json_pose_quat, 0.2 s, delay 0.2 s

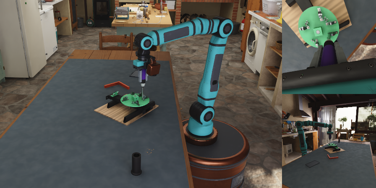R 466 249 215, 0 0 -100, -77 -64 0, 29. Base. Camera 379 1782 846, 6 -90 -43, -100 -7 1
{"arm": {"position": [0.466, 0.249, 0.215], "rotation": [0.002, -0.906, 0.423, 0.000], "gripper": 0.029}, "base": [0.000, 0.000, 0.000]}

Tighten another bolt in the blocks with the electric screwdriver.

{"arm": {"position": [0.466, 0.248, 0.212], "gripper": 0.000}}
